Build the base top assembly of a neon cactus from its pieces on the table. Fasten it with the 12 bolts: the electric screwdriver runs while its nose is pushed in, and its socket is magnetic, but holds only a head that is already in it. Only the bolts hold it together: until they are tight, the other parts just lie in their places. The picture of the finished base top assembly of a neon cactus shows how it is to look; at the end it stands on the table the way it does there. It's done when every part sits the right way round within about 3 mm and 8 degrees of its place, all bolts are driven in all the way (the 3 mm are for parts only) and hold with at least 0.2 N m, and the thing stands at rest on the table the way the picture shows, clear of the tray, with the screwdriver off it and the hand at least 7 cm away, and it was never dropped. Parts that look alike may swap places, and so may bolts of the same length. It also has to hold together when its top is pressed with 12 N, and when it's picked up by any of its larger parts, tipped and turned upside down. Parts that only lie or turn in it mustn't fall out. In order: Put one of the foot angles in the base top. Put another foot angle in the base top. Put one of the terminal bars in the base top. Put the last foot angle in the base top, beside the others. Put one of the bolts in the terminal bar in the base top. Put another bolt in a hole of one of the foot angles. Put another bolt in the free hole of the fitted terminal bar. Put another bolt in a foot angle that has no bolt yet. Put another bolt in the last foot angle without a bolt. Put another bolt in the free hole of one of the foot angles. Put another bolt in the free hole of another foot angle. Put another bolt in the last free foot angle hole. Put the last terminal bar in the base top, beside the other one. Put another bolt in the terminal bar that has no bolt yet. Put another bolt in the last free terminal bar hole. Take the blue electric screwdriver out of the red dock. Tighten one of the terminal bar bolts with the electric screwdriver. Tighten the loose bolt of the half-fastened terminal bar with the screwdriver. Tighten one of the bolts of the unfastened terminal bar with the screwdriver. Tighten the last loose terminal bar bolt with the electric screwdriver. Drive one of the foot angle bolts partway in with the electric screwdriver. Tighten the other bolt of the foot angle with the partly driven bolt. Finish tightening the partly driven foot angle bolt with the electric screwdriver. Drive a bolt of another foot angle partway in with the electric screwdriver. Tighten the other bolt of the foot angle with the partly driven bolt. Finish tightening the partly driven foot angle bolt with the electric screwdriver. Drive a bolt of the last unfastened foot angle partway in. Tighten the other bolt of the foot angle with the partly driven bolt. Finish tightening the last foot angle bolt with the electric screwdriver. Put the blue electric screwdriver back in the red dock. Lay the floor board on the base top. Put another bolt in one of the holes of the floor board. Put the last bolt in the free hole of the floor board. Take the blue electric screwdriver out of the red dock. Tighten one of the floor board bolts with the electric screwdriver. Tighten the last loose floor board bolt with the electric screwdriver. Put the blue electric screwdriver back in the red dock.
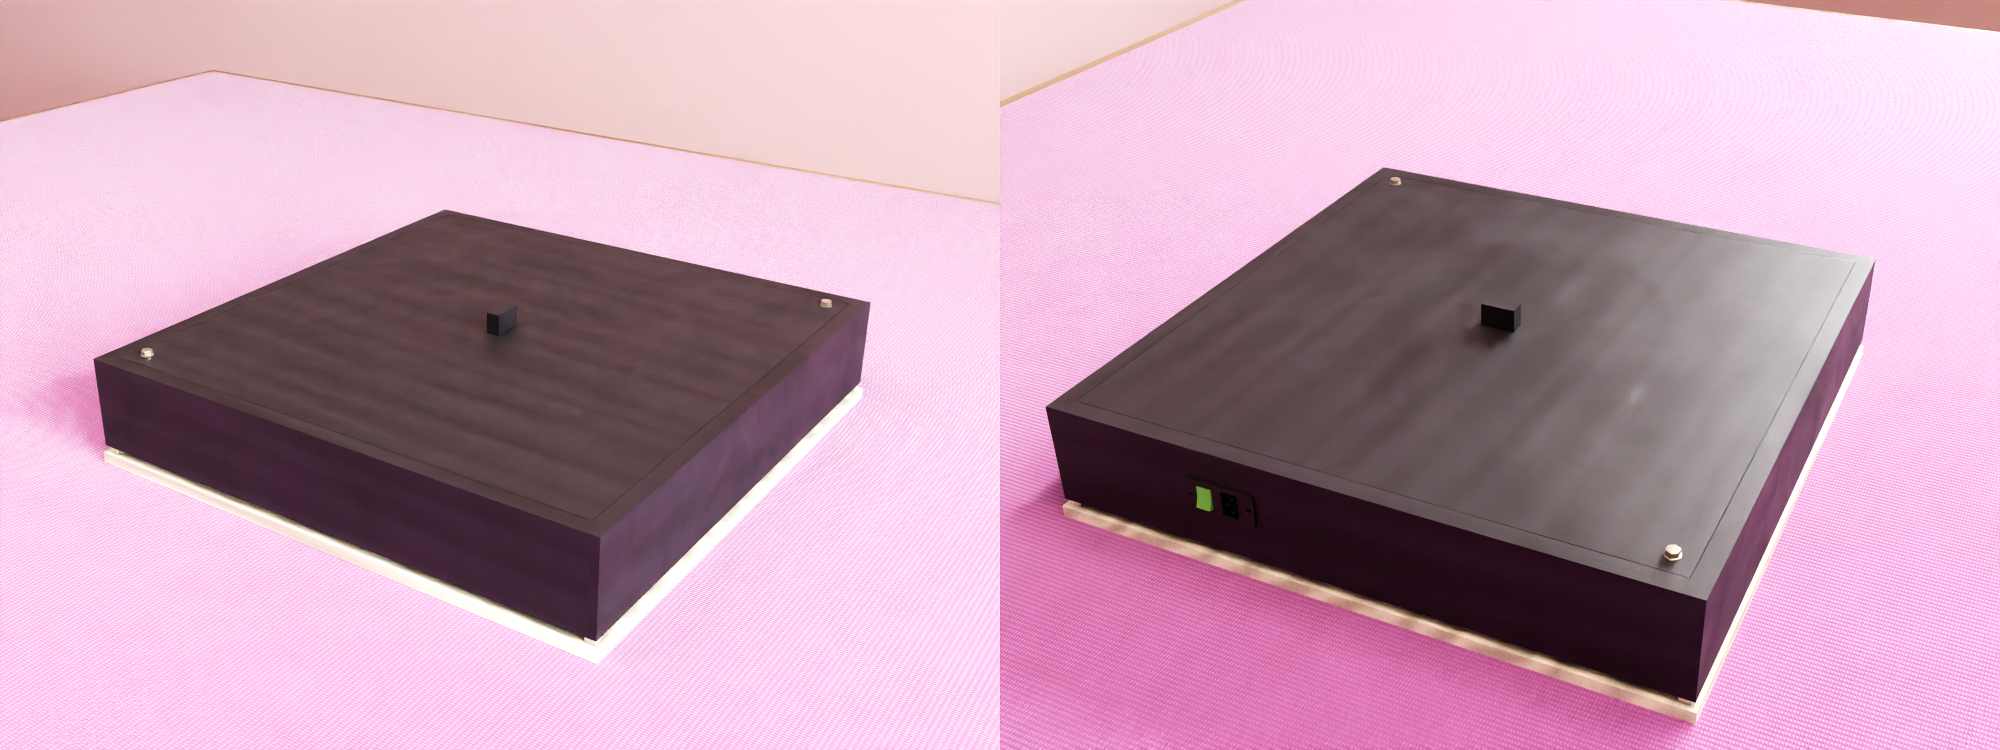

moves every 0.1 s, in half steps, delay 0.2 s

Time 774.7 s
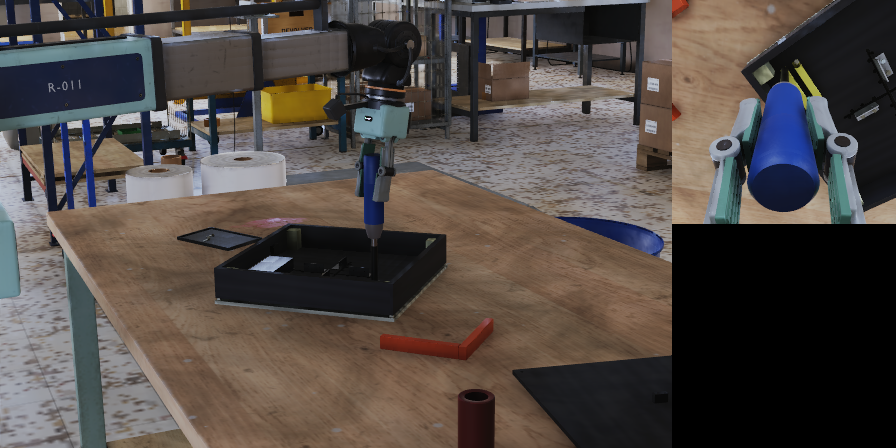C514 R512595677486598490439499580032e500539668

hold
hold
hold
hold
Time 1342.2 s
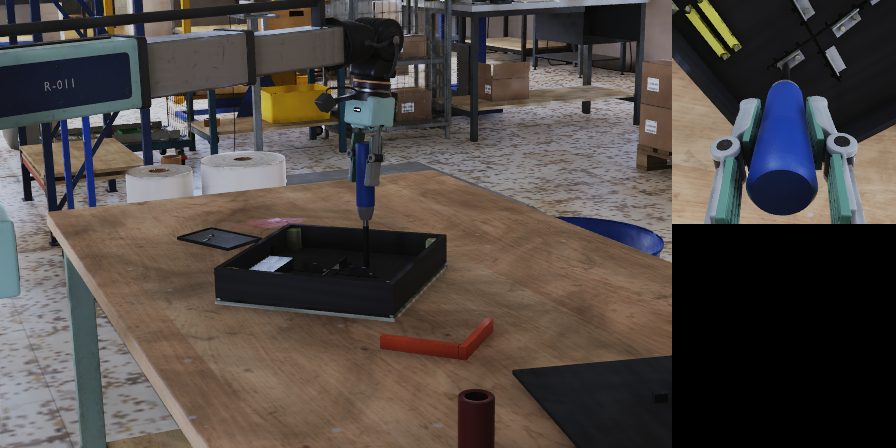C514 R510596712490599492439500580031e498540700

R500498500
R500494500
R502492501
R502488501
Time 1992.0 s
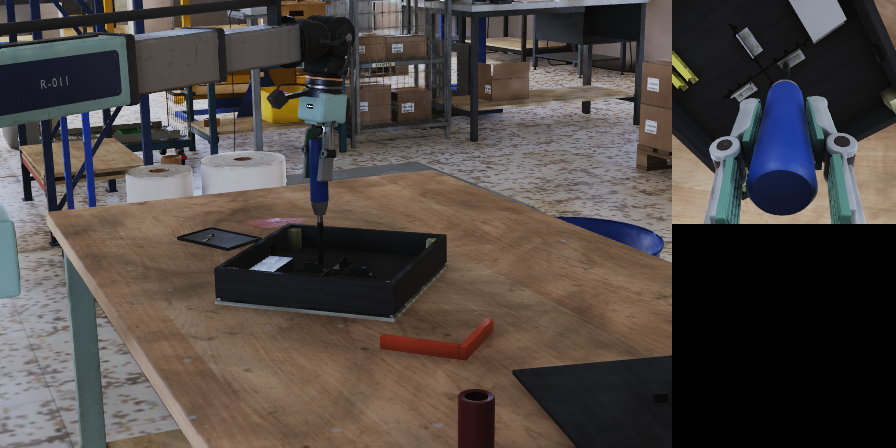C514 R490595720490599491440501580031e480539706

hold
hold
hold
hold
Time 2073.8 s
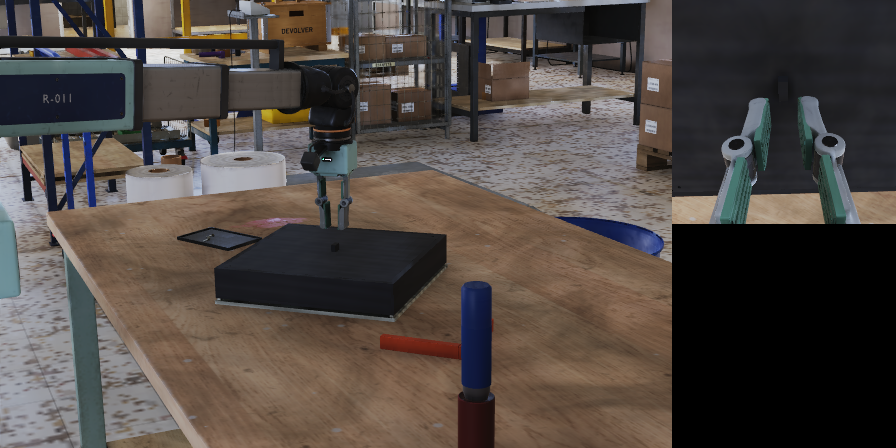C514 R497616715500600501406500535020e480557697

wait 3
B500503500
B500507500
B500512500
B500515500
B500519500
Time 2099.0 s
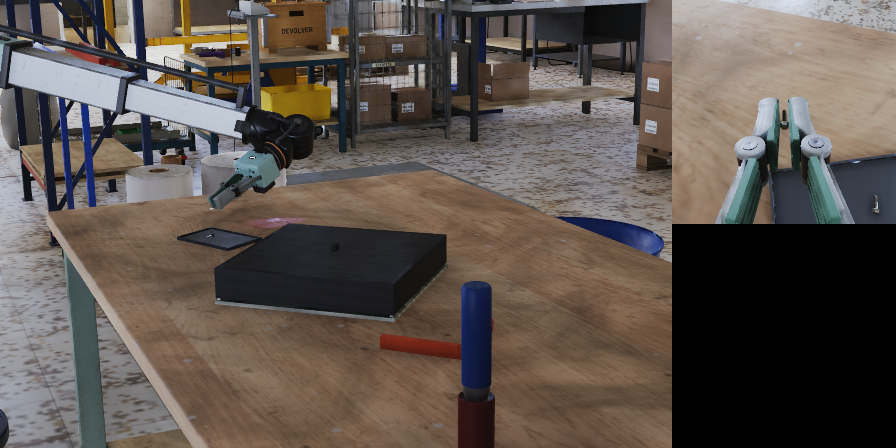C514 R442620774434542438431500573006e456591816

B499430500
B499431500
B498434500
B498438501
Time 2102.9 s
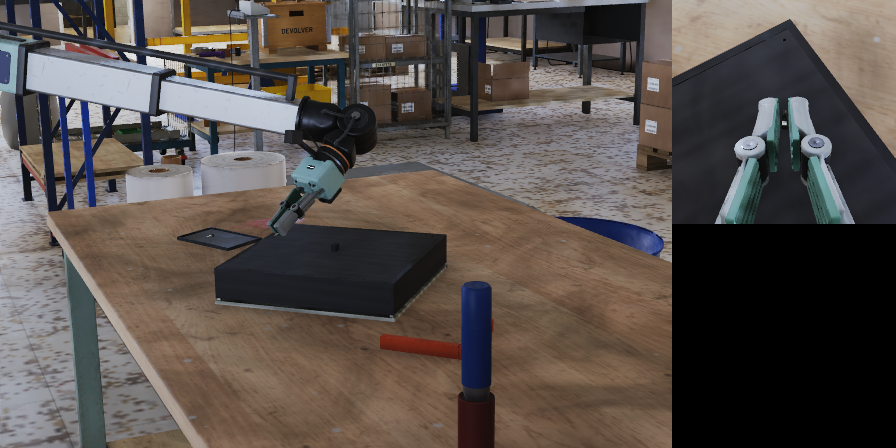C514 R474617713440562450436500577006e484576747

R547496510529516461500
R549498511527516460500
R552496513527516460500
R557496516525516459500
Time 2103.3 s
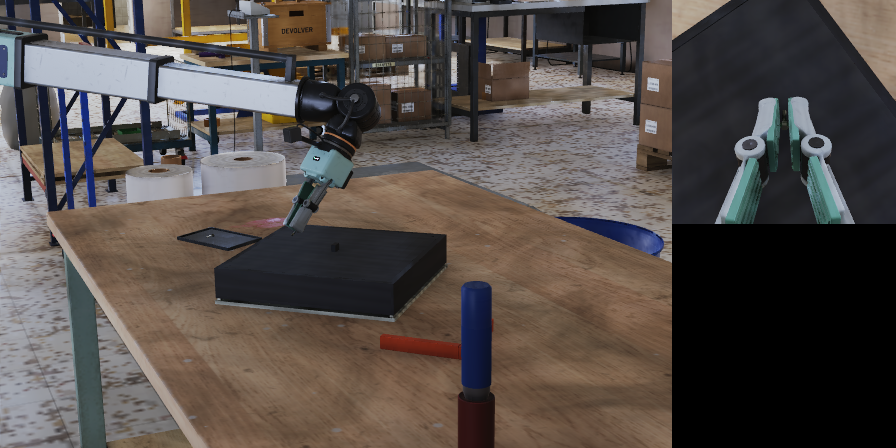C514 R482616714453582467442500582006e485567741

R560496516523518460500
R560500516523518460500
R563502519523520460500
R565502523521520459500
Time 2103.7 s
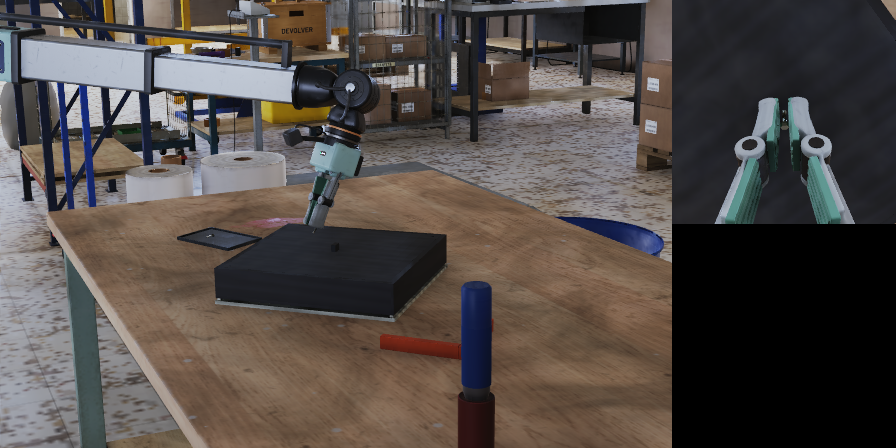C514 R490615717469593482450499586006e484560735

R569500525519522458500
R575500526516524459500
R579500526515526460500
R587502529514528460500
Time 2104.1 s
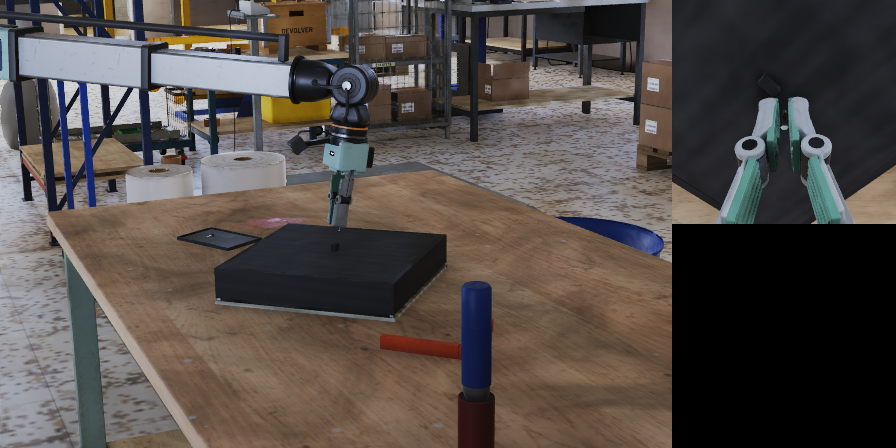C514 R500616720488599495459499591006e483558731

R593502534513530461500
R602504539509532464500
R611506547506536469500
R613508548505536475500
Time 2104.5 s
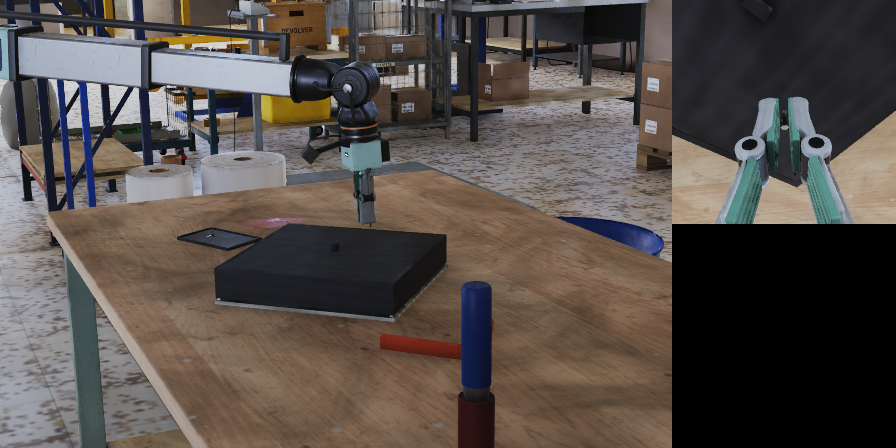C514 R512616724509600503473499596006e484557731

R608512545504534481500
R589516537502528488500
R567518531501522494500
R542520519
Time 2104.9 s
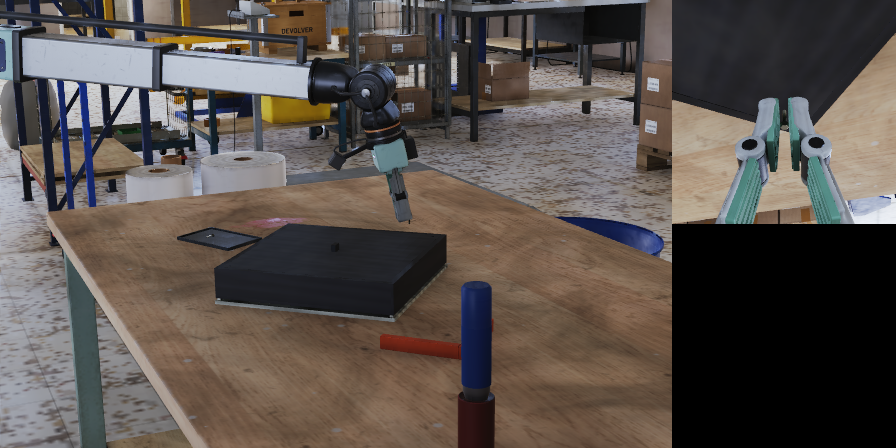C514 R527617730522597503489499599006e492560737

R522520510
R509518505500504500500
R502516504
R501510503
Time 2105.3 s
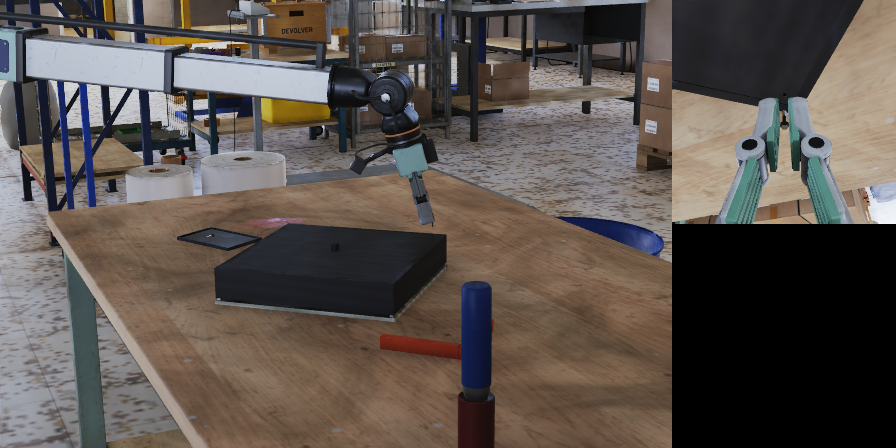C514 R538620735526597501500499600006e499563741

hold
hold
hold
hold
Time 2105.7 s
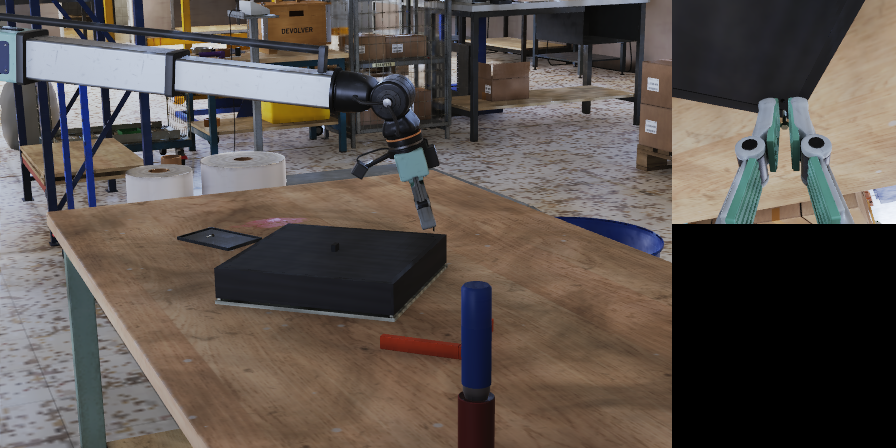C514 R538622735526597501501499600006e499564741

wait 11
R500506500
R498514499
R498516496
hold
hold
R500500500
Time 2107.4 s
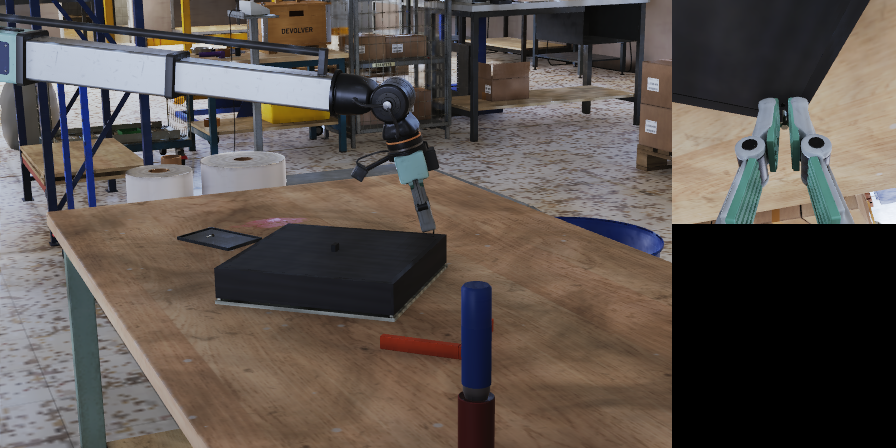C514 R538623735526597501501499600006e499566741

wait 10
R500500500503500499500
R500500500504500500500
hold
R500500500504500500500
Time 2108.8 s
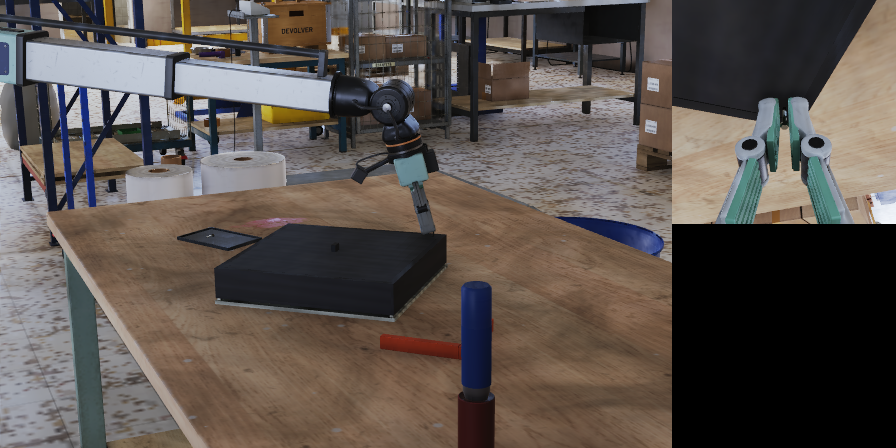C514 R538624735526597501501499600006e499566741

hold
hold
hold
hold
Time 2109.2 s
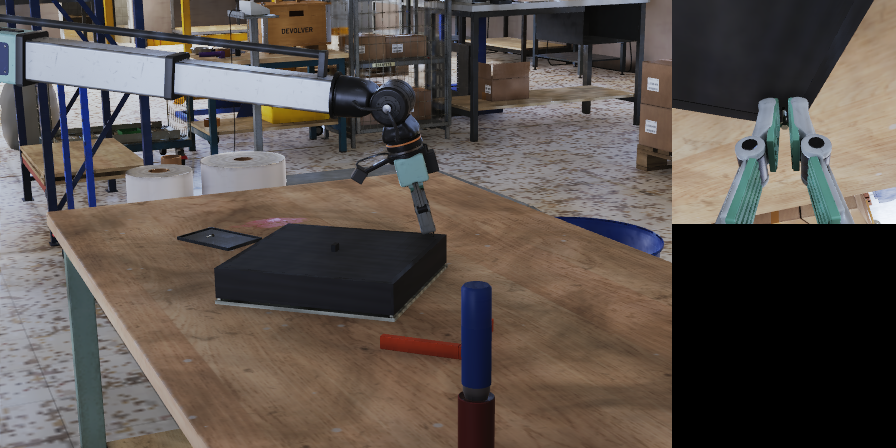C514 R538624735526597503501496600006e499566740

hold
hold
R500500500496500502500
R500500500494500503500
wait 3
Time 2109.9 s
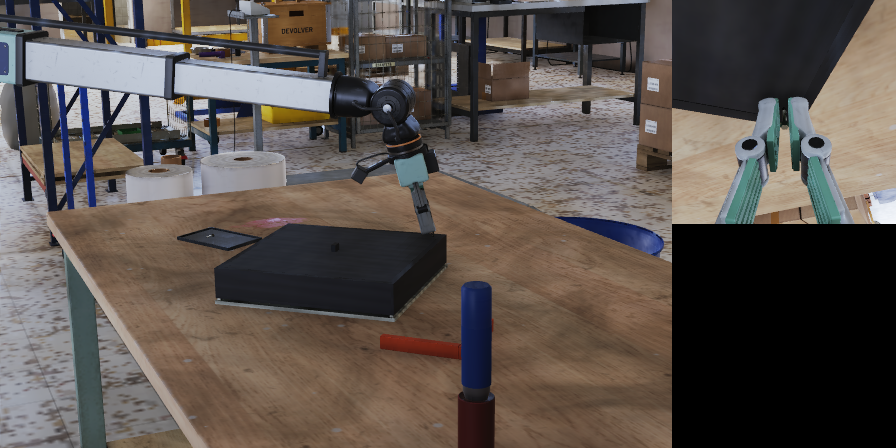C514 R538624735525597502501497600006e500566740

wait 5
R500502500
R500504500
hold
R500504500
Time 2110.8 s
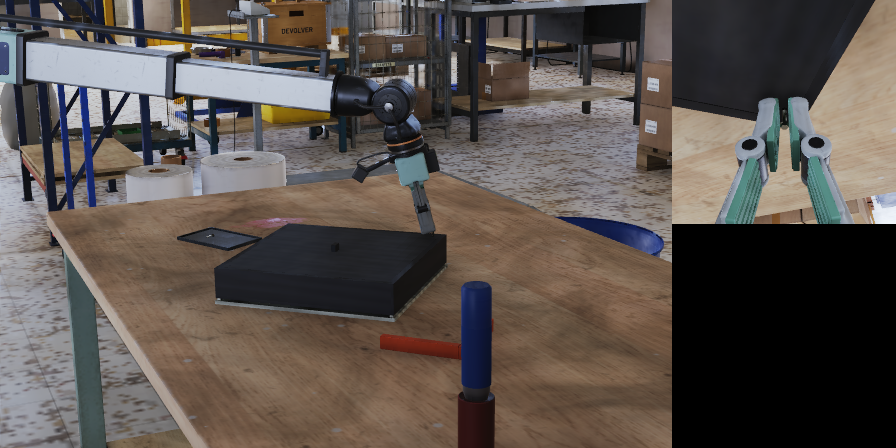C514 R538624735525597501501499600006e500566741

R500504500
hold
R500506500
hold
R500508500
hold
R500510500
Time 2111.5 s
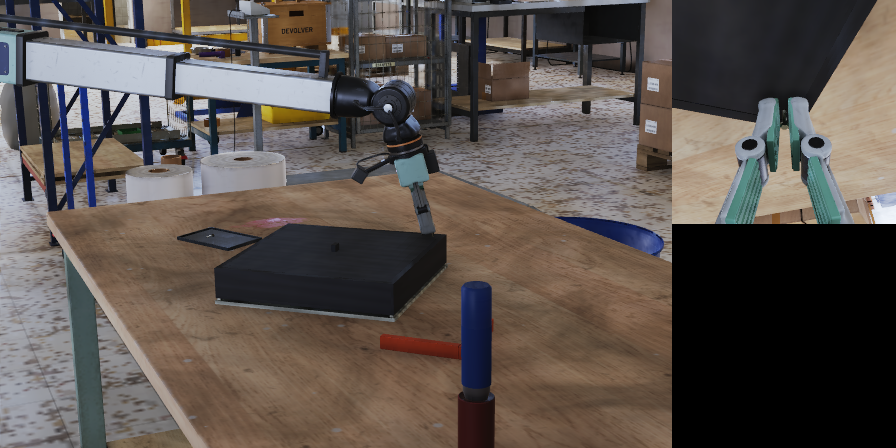C514 R538624735525597501501499600006e500566741

hold
hold
hold
hold
hold
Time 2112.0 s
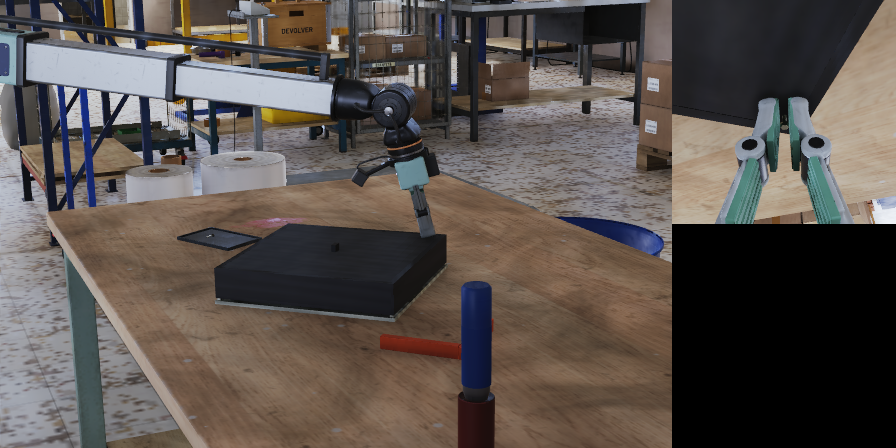C514 R538625735524597501501499600006e500567741

hold
hold
R500500500500500500514
R500500500500500500504
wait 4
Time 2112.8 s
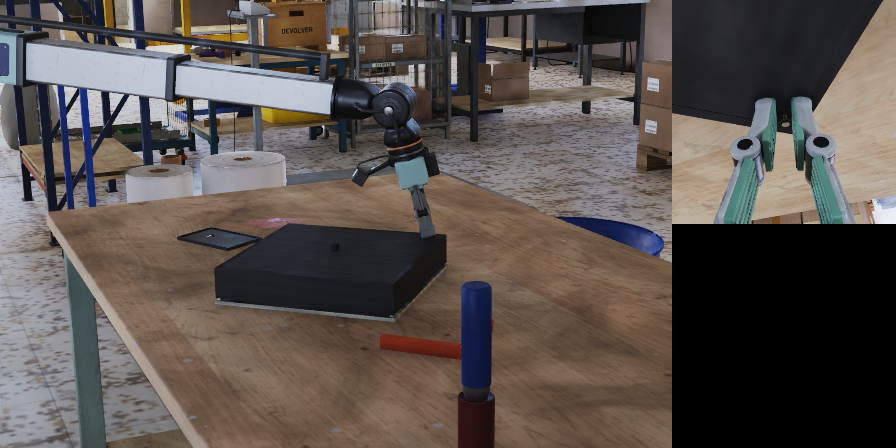C514 R538625735525597501501499600010e500567741

hold
hold
hold
hold
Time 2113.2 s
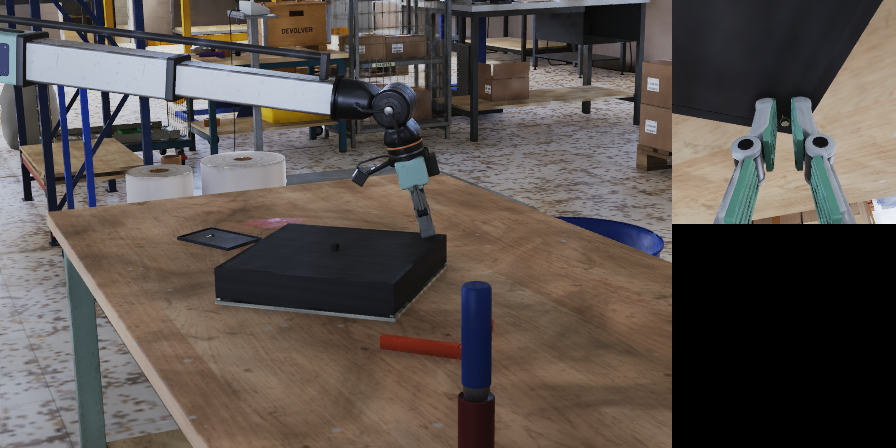C514 R538625735525597501501499600010e500567741

hold
hold
hold
hold
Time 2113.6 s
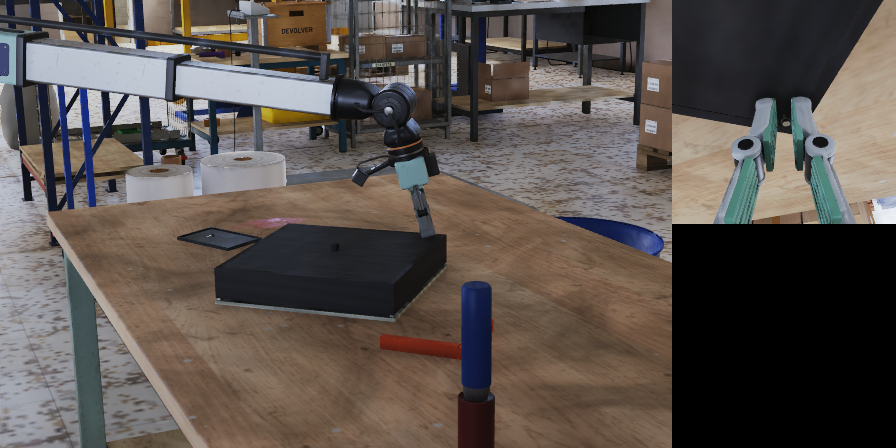C514 R538625735525597501501499600010e500567741

hold
hold
hold
hold
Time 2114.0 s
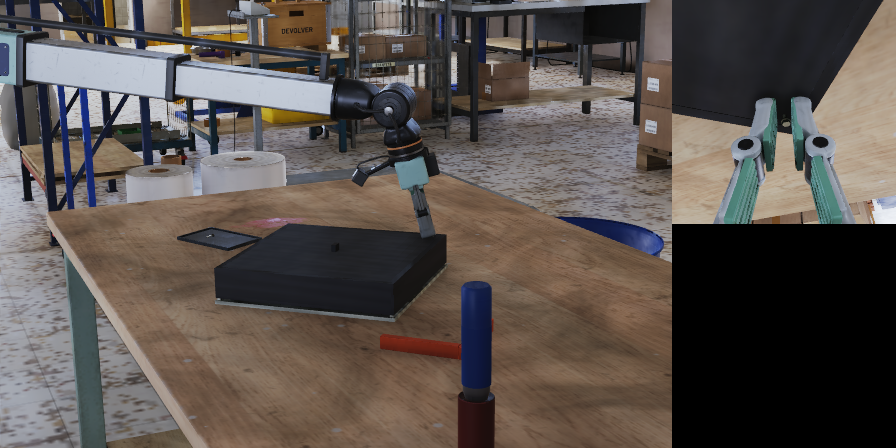C514 R538625735525597501501499600010e500567741

hold
hold
hold
hold
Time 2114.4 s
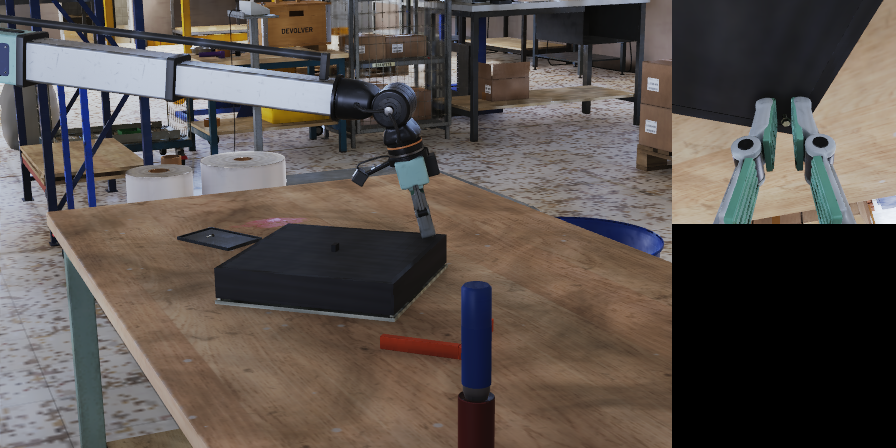C514 R538625735525597501501499600010e500567741

hold
hold
hold
hold
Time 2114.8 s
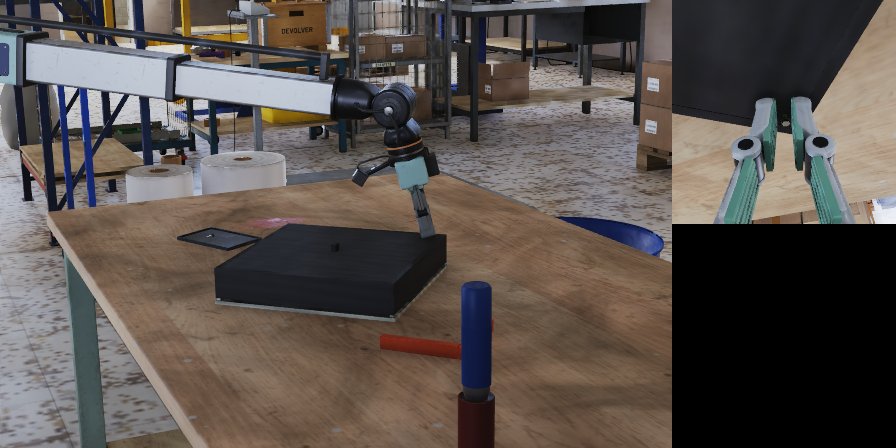C514 R538625735525597501501499600010e500567741

hold
hold
hold
hold
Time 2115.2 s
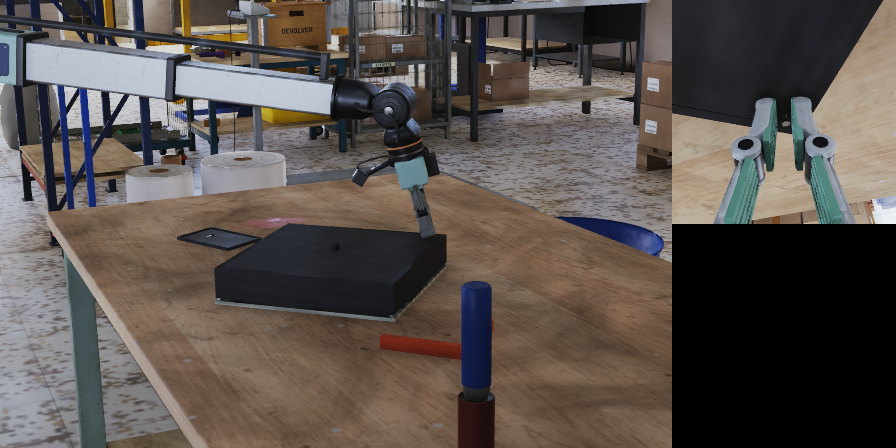C514 R538625735525597501501499600010e500567741

hold
hold
hold
hold
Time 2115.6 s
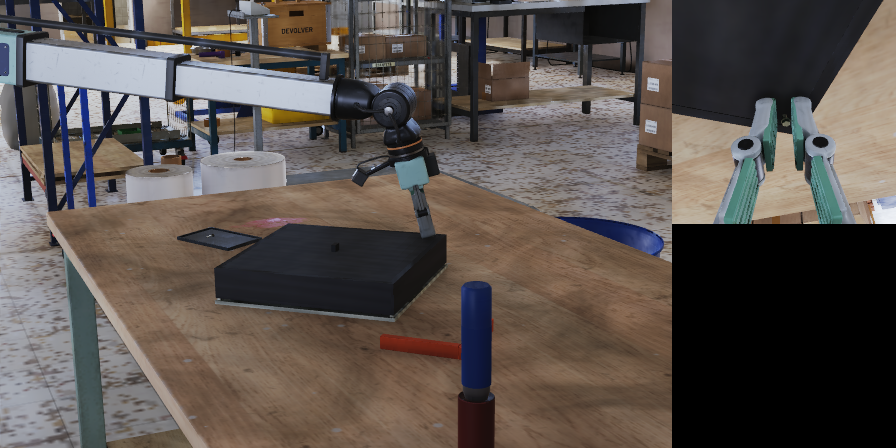C514 R538625735525597501501499600010e500567741

hold
hold
hold
hold
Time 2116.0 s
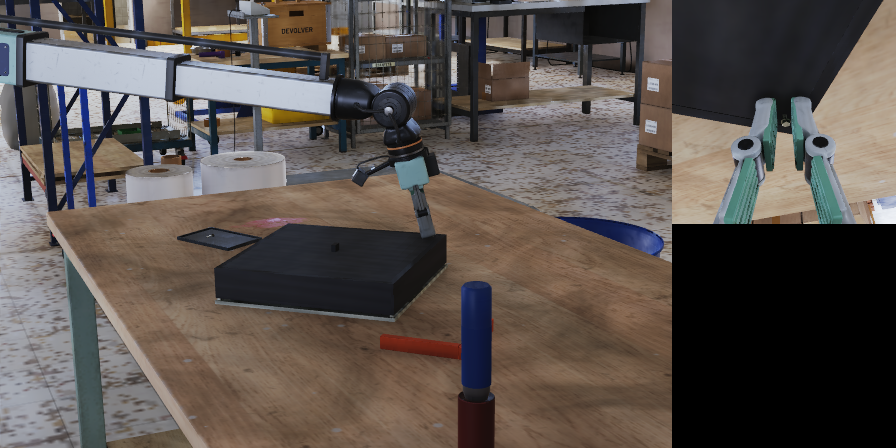C514 R538625735525597501501499600010e500567741

hold
hold
hold
hold
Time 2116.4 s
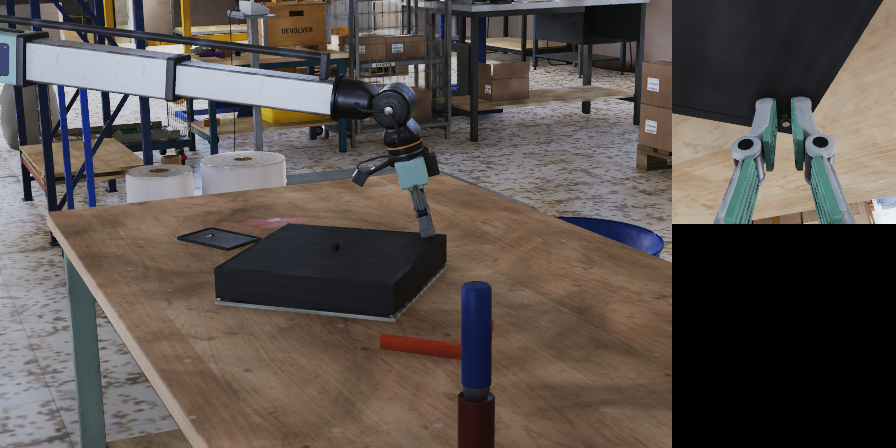C514 R538625735525597501501499600010e500567741

hold
hold
hold
hold
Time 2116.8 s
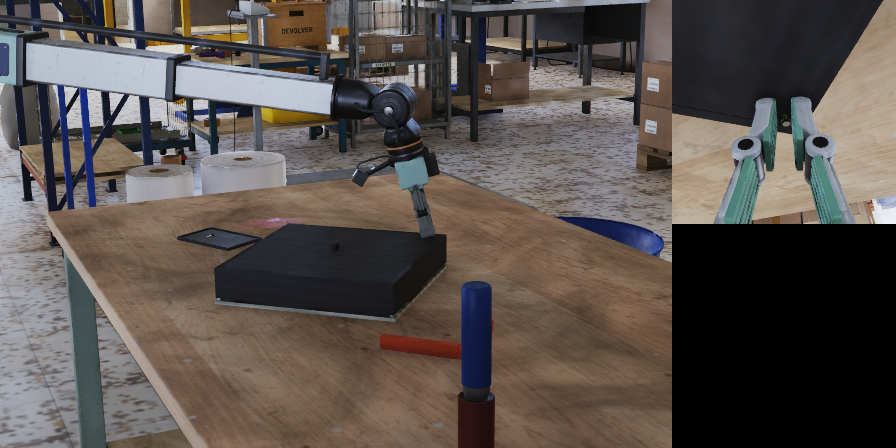C514 R538625735525597501501499600010e500567741

hold
hold
hold
R500500500500500500506
